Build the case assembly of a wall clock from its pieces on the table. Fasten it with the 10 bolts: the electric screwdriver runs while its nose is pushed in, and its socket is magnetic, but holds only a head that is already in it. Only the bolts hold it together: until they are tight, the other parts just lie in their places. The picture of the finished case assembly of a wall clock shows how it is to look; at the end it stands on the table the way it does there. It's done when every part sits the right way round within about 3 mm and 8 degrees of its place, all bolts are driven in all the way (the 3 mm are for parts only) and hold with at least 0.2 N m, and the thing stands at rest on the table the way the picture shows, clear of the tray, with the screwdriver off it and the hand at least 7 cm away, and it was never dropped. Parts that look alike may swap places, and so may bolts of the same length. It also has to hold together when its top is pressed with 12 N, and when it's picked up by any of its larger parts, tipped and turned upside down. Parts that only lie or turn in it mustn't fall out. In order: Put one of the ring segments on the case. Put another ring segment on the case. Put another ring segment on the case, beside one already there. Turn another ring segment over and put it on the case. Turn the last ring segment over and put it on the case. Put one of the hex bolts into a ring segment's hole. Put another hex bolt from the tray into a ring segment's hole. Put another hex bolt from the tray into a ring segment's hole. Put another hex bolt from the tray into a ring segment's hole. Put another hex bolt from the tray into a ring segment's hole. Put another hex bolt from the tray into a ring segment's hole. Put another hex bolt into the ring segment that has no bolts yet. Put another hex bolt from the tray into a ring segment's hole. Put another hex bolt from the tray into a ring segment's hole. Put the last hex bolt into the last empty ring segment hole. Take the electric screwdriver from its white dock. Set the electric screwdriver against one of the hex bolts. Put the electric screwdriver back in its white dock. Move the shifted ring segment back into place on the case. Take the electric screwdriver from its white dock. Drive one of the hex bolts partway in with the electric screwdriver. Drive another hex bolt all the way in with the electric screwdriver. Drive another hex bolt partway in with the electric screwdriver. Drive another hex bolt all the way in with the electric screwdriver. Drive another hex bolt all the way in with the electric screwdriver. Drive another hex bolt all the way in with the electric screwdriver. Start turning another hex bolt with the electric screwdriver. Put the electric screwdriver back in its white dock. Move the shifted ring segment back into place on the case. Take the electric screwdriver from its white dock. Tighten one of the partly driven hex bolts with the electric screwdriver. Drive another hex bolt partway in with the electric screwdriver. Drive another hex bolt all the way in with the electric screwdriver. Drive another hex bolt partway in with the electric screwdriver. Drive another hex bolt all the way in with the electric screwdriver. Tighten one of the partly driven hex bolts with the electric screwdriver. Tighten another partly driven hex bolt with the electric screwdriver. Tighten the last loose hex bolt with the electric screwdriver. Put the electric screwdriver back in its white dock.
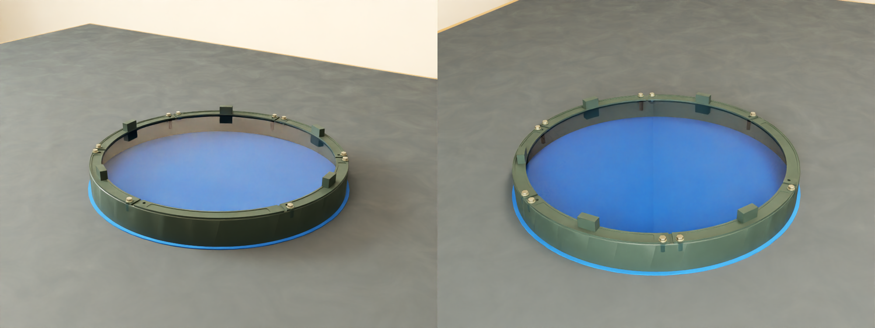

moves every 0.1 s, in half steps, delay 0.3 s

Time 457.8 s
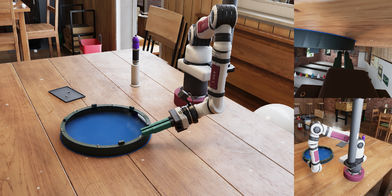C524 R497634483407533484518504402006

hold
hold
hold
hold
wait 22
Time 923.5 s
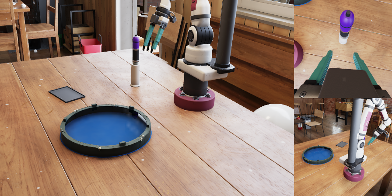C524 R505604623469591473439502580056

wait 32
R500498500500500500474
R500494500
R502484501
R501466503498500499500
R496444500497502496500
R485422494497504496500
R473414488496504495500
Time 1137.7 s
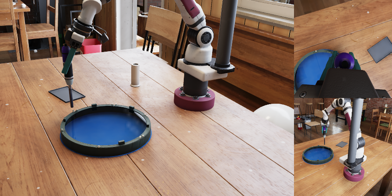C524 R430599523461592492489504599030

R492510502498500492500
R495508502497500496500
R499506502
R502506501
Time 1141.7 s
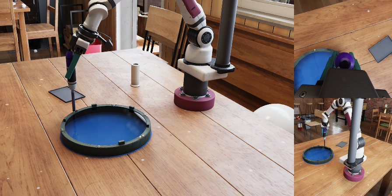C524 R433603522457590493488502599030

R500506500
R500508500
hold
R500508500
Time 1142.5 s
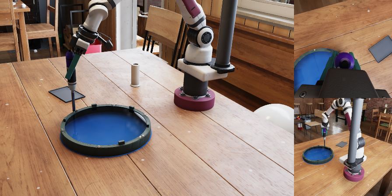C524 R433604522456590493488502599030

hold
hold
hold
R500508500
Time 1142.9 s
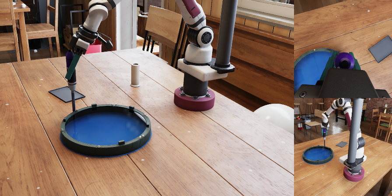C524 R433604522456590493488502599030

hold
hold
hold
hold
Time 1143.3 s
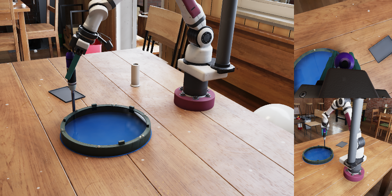C524 R433604522456590493488502599030

hold
hold
hold
R500508500
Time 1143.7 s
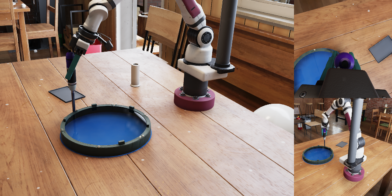C524 R433604522456590493488502599030

hold
hold
hold
hold
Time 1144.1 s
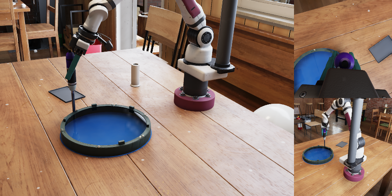C524 R433604522456590493488502599030

hold
hold
hold
hold
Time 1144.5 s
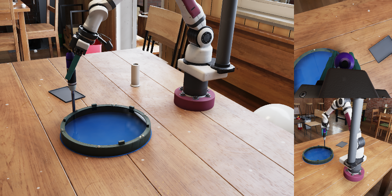C524 R433604522456590493488502599030

hold
hold
hold
R500502500
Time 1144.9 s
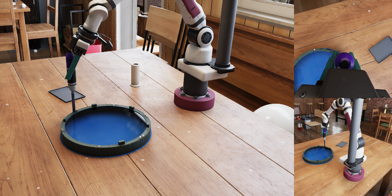C524 R433604522457590493487502599030

R500498500
R499496502
hold
R500502500
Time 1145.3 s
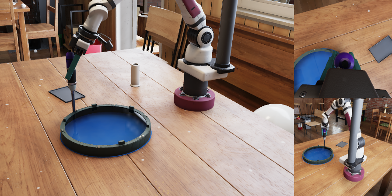C524 R433604522456590493488502599030

R501506498
R500510500
hold
R500508500
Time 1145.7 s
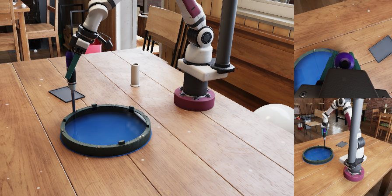C524 R433604522457590493489502599030

hold
R500506500
hold
hold
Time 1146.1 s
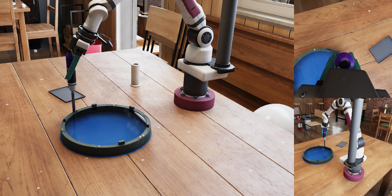C524 R433604522457590493488502599030

hold
hold
hold
hold
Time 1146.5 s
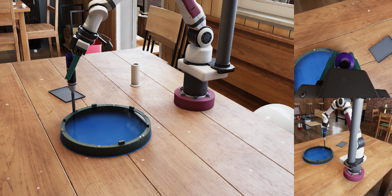C524 R433604522457590493488502599030

hold
hold
hold
hold
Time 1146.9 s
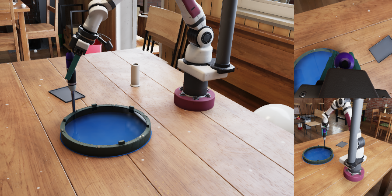C524 R433604522457590493488502599030

hold
hold
R500502500
R500496500
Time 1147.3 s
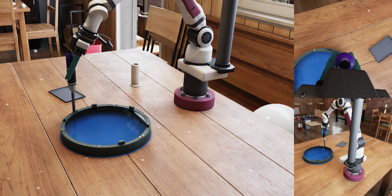C524 R433604522457590493488502599030

R500482500500500500500
R501462503
R501452507
R501468512
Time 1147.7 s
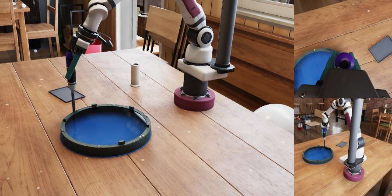C524 R433604522456590493489502599030

R500488513
R501508512
R502516505
R502512501
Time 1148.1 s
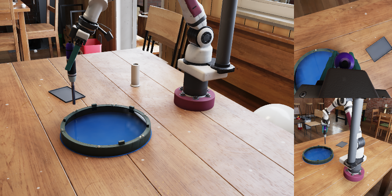C524 R433596524457590493488502599030

R500504500
hold
hold
hold
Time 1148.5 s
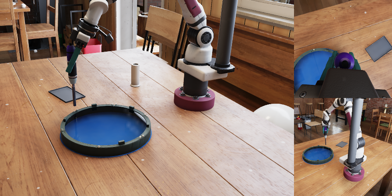C524 R433599525457590493488502599030

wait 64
R503500499
R504502500
R506504501
R506506501
R506508501
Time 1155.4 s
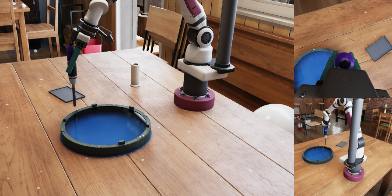C524 R434599525457590493489502599030

R504508500
R503506499
R501506498
R500506500
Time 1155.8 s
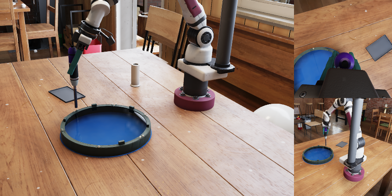C524 R435601525457590493488502599030

R502506501
R502508501
R502510501
R502510501
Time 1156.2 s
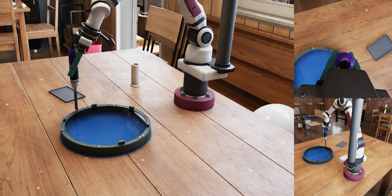C524 R435603525457590493488502599030

R502510501
R500510500
hold
R497508501
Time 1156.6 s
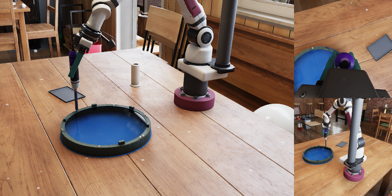C524 R435603525456590493488502599030

R500504500
R500504500
hold
R500506500
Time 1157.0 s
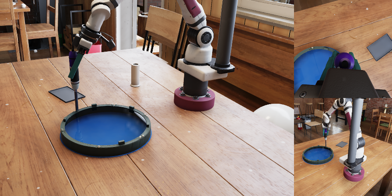C524 R435604525457590493488502599030

hold
hold
hold
hold
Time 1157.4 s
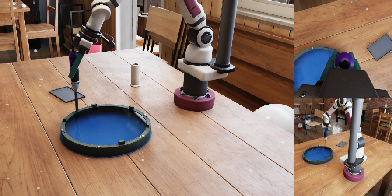C524 R435604525457590493488502599030

hold
R499506502
hold
R499506502
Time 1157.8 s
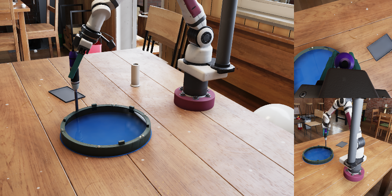C524 R435604525457590493488502599030

R500508500
hold
hold
hold
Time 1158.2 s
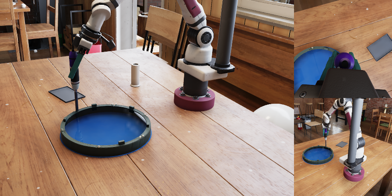C524 R435604525457590493488502599030

hold
hold
hold
hold
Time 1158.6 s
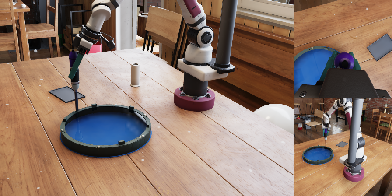C524 R435604525457590493488502599030

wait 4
R500502500
R500492500
R498478499500502500500
R497460496501504498500
R495452484501506498500
R492464464501508498500
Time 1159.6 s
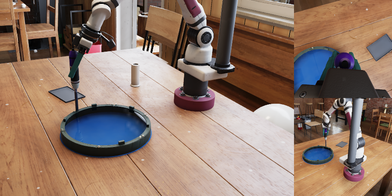C524 R435603525457590493489502599030

R488480441501512498500
R485492422500518500500
R484498407501524503500
R485498401500528504500
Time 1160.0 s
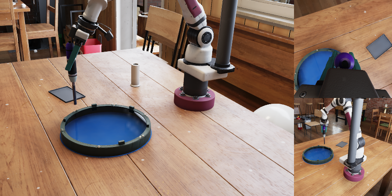C524 R434595520458591497494501600030

R487502407497528505500
R485506419497524505500
R488510441498516504500
R493516467496508503500
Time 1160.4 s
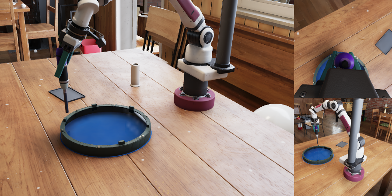C524 R431595500457590506513500599030

R497516485
R498510495
hold
hold
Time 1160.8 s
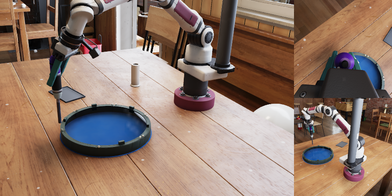C524 R428598490456589509524502597030

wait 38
R500500500
R503502499
R505504498
R507504499
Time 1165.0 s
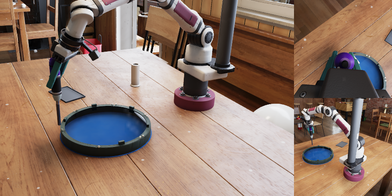C524 R428599489456589509523502597030

R507506499
R505508498
R505508498
R503506499
